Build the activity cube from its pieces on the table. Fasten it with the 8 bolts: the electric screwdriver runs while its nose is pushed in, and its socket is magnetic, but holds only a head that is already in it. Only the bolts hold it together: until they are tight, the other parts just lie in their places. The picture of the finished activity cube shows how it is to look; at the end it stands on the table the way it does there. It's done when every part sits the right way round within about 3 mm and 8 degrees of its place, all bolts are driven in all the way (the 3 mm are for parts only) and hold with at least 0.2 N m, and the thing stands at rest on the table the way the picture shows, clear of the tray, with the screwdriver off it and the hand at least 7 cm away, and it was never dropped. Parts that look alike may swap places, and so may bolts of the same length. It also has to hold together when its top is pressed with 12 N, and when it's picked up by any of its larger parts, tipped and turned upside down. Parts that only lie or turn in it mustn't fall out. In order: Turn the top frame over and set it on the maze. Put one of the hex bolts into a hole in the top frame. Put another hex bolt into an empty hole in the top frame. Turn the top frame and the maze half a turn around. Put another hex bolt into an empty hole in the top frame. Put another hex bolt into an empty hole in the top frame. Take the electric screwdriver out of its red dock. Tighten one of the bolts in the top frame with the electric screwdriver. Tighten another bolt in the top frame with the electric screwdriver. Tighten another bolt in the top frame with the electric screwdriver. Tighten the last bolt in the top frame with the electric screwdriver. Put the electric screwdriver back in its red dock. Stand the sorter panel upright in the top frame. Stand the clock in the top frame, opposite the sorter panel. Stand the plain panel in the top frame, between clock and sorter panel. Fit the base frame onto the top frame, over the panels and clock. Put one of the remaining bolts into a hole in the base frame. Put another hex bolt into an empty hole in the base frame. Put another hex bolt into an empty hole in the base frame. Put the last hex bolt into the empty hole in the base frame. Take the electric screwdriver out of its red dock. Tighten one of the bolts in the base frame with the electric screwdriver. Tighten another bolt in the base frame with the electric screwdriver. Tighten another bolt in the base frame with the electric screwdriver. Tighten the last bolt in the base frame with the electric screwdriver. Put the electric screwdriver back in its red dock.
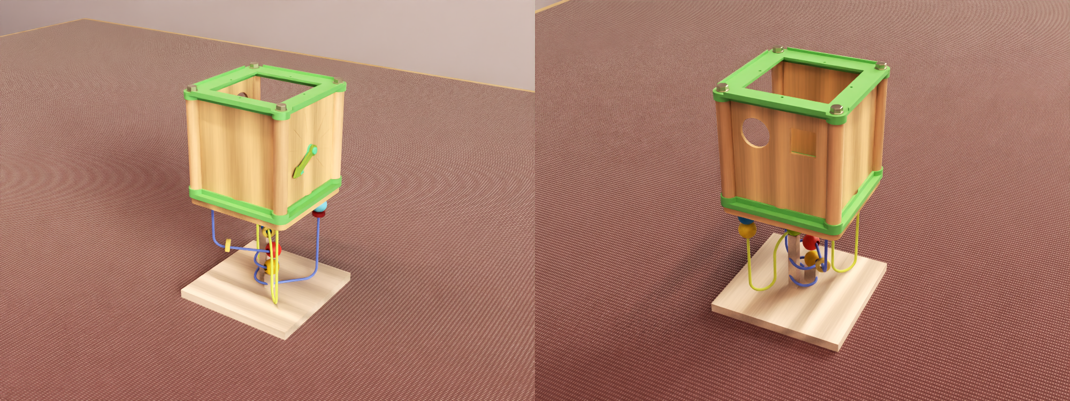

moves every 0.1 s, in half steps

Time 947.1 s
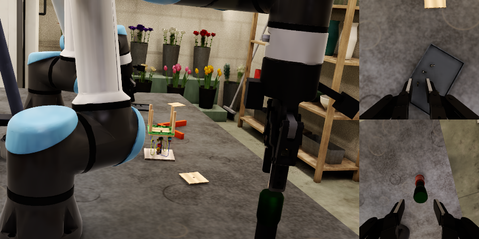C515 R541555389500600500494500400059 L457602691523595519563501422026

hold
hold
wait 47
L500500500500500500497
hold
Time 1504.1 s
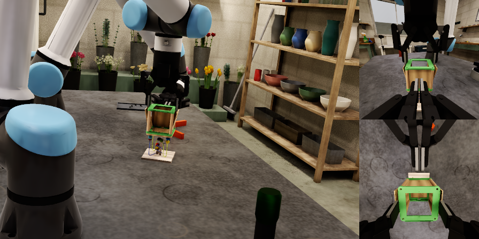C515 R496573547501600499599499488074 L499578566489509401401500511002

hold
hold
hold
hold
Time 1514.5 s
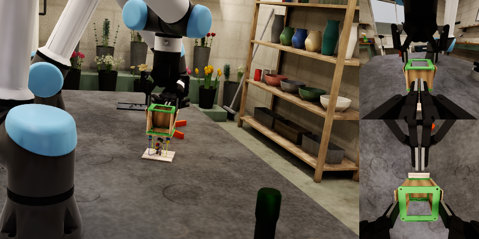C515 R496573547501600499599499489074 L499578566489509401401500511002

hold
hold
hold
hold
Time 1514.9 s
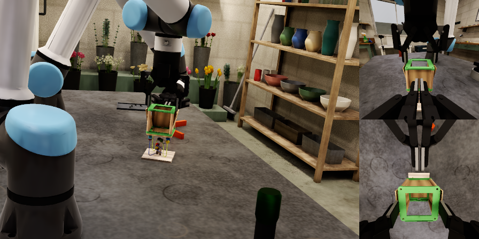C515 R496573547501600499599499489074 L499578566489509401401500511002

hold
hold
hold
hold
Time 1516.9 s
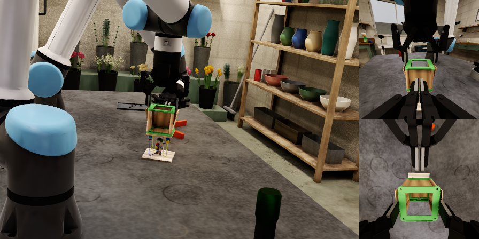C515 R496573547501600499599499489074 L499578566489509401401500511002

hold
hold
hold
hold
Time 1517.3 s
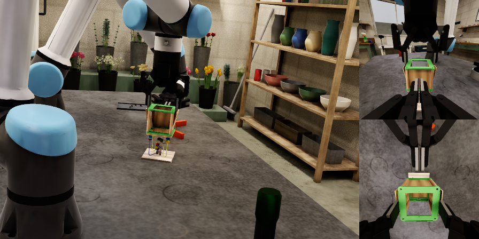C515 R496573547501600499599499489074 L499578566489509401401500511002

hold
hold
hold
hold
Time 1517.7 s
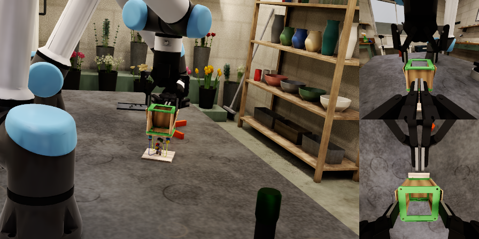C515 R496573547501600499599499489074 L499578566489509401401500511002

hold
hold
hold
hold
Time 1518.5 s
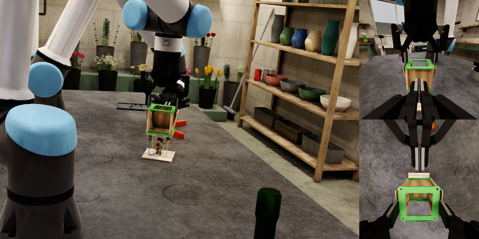C515 R496573547501600499599499489074 L499578566489509401401500511002

R500502500498498501500
R500502500500492500500
R500502500501484502500
R500502500501472502500
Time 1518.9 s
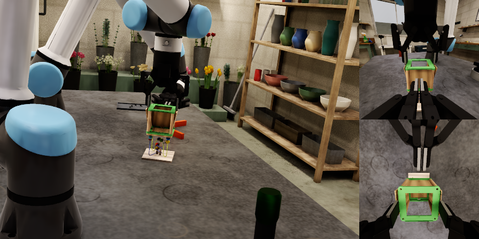C515 R496573547500600499600500494074 L499578566489509401401500511002

R500502500501462502500
R500502500501454502500
R500502500503450501500
R500502500502446499500
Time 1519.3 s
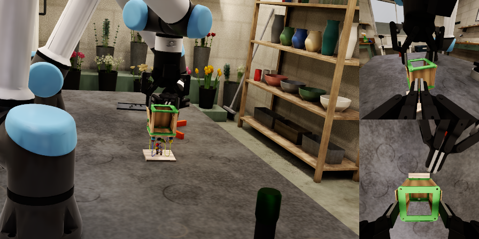C515 R496573547500600500596500526074 L499578566489509401401500511002

R500502500500448500500
R500502500500448500500
R498502501501448502500
R499502503501448502500
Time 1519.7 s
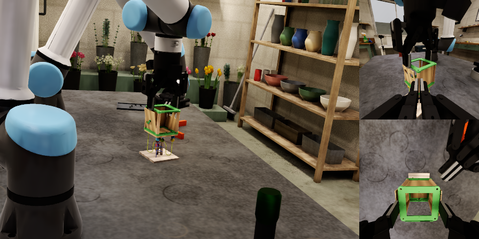C515 R496573547500600500579500561074 L499578566489509401401500511002

R501502502501448502500
R500502500501448502500
R500502500500450500500
R500502500500448500500
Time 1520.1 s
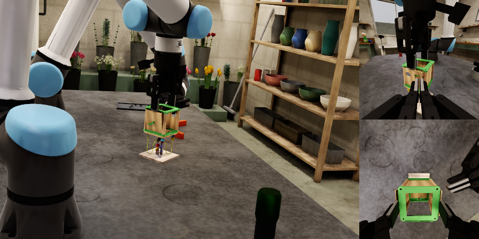C515 R496573547500600501551499586074 L499578566489509401401500511002

R500502500500448500500
R500502500501452502500
R500502500501460502500
R500502500500472500500
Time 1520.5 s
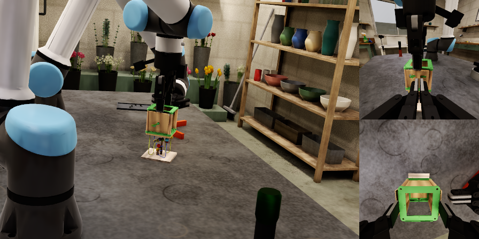C515 R497573547500600501519499598074 L499578566489509401401500511002

R498502501500482500500
hold
hold
R500502500
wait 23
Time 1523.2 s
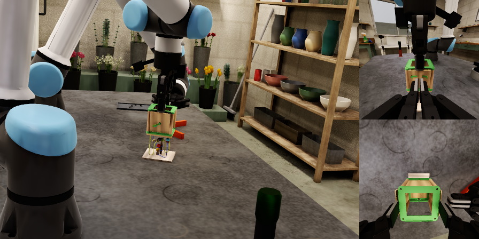C515 R496573547500600501511499599074 L499578566489509401401500511002

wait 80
L500500496
R500502500503500501500 L499500489
R500502500504500500500 L499502485500498500500
R500502500504500500500 L498502483
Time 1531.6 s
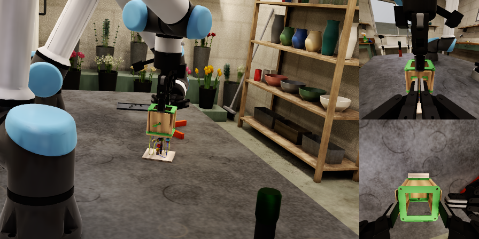C515 R496573547500600502510498599074 L499578564489509401401500511002

R500502500504500500500 L495500482
R500502500506500499500 L497500486
L499500489
R502502499504502500500 L498500492
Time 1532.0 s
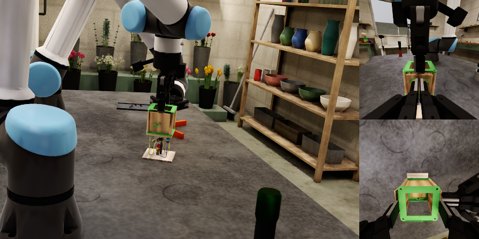C515 R496573547501600504510496599074 L498578561490509401401500510002

L499500494
L500502496
R501504502502500499500
hold
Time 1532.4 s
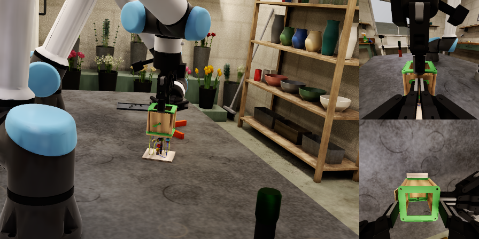C515 R496573547501600505511495599074 L498578560490509401401500510002

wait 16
R501502502
R502502504500500500500
R501500506497500499500
R501500506
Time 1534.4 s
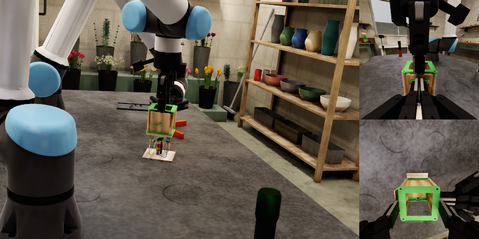C515 R497573547501600504510496599074 L498578560490509401401500510002

R501500506498500501500
hold
R500500504
R501500502499502498500
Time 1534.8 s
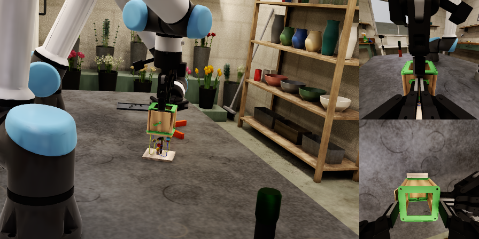C515 R497573548500600502510498599074 L498578560490509401401500510002

R501500502497500499500
R501502502496500500500
R501502502496500500500
R500502500496500500500
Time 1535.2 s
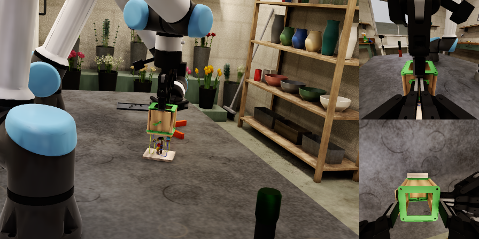C515 R497573548500600500510500599074 L498578560490509401401500510002

hold
R502504499 L499498498
hold
L499500498
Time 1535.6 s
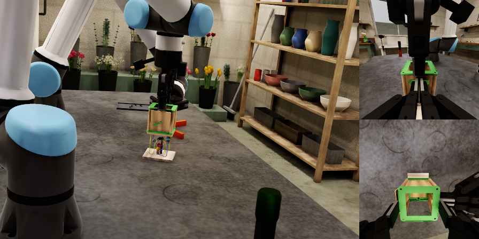C515 R497573548500600499510501599074 L498578560490509401401500510002

R500504500497502499500
L500500496
hold
hold
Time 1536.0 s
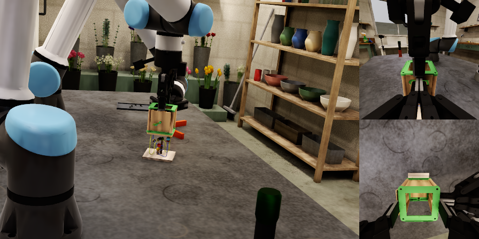C515 R497572548500600499511501599074 L498578560490509401401500510000

L500500496
hold
hold
hold
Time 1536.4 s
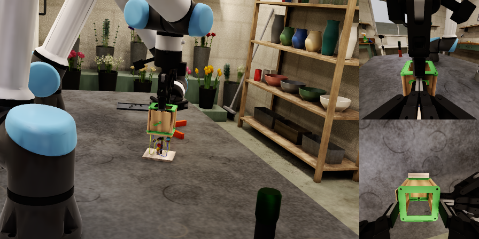C515 R497572548500600498511501599074 L498578560490509401401500510000

L500502496
L501500497
L501500502
L501500511
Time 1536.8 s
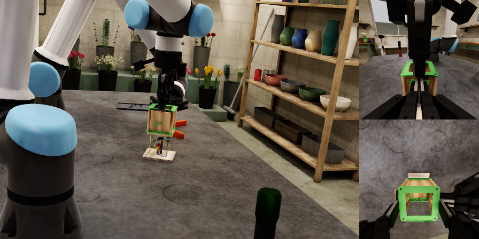C515 R497573548500600498511502599074 L498578560490509401401500510002

R501502497 L500500516
R500504496502500499500 L502498520
R500504496502500499500 L502500521
R500502496502500499500 L502502521
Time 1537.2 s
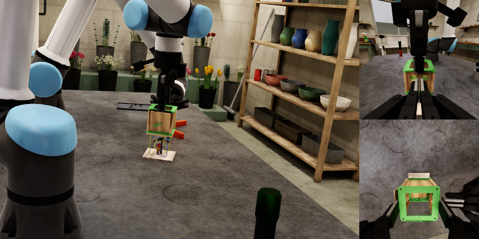C515 R497573548500600499511500599074 L498578564490509401400500510002

R500504496502500499500 L501500515
L503498510
L502500504
hold
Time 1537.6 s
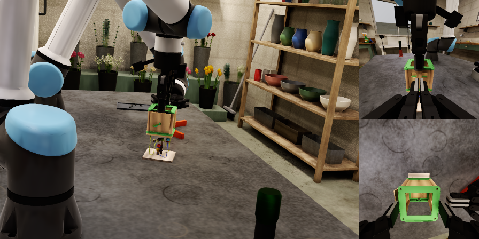C515 R497573547500600501511499599074 L498578566490509401401500510002

L500500500
hold
hold
hold
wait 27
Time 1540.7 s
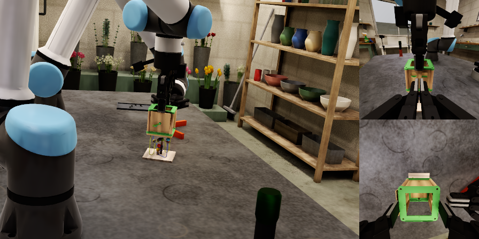C515 R497573547500600501511499599074 L499578566490509401401500510002

hold
hold
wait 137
R500502500500494500500
R500502500500486500500
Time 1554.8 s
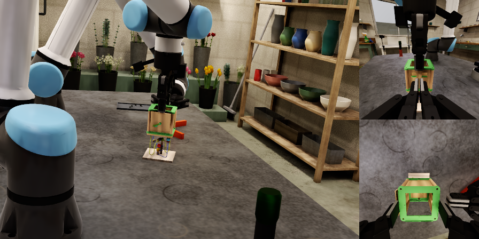C515 R497573547500600501509499600074 L499578566490509401401500510002

R499502498500474500500
R499504498500462500500
R500504500500454500500
R500504500500448500500
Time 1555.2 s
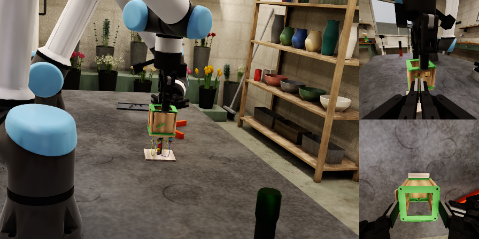C515 R497573547500600501479499598074 L499578566490509401401500510002

R502504499500444500500
R502504499500444500500
R500504500500444500500
R498504501500444500500
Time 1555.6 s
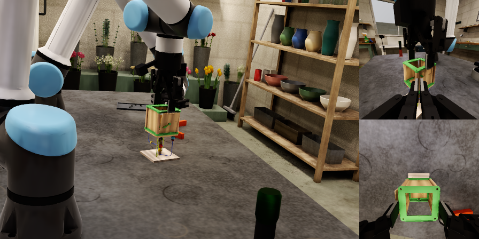C515 R497573547500600501441499581074 L499578566490509401401500510002

R500504500500444500500
R500502500500444500500
R498502501500444500500
R498502501500446500500
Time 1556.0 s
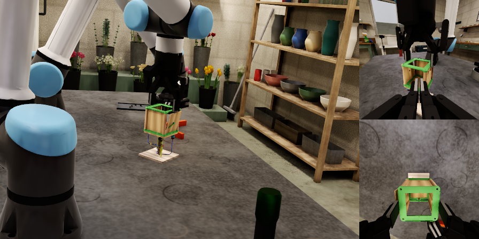C515 R497573547499600501414499550074 L499578566490509401401500510002

R500502500500444500500
R502502499500444500500
R500502500500446500500
R500502500500446500500
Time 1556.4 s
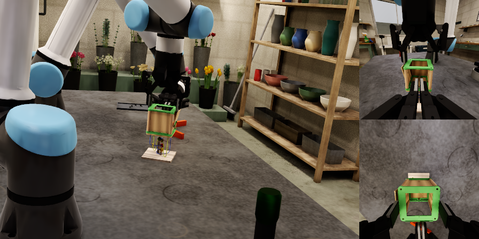C515 R497573547499600501401499511074 L499578566490509401401500510002

R499502498500446500500
R499502498500444500500
R498502501500444500500
R500502500500444500500
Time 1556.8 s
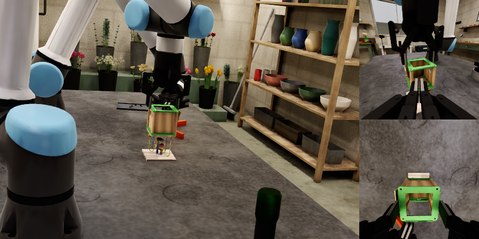C515 R496573547499600500403499475074 L499578566490509401401500510002

R500502500499444498500
R500502500499444498500
R500502500500446500500
R500502500500446500500
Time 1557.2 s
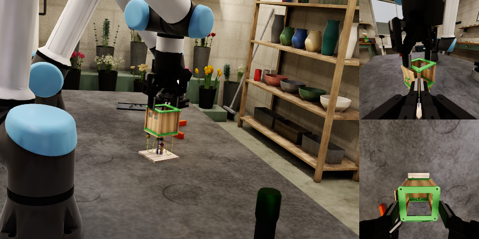C515 R496573547499600500425499434074 L499578566490509401401500510002

R500502500500446500500
R500502500500444500500
R500502500500444500500
R500502500500446500500
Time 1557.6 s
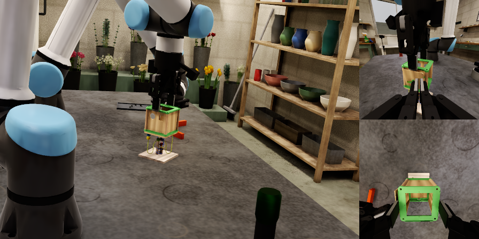C515 R496573547499600499458499409074 L499578566490509401401500510002

R499502498500448500500
R501504497499454498500
R502504499499466498500
R502504499500476500500
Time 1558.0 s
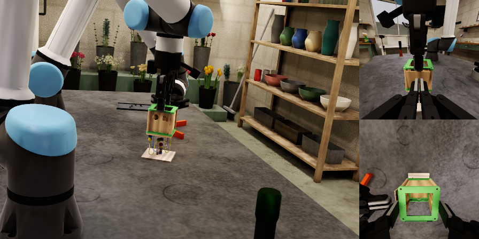C515 R496573547499600499487499401074 L499578566490509401401500510002

hold
R500504500500496500500
hold
hold
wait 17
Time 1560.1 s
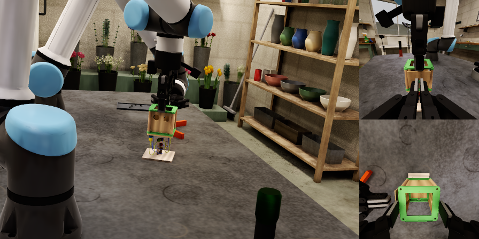C515 R497573547500600499491499400074 L499578566490509401401500510002

hold
hold
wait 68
L501500497
R500502500 L501500493
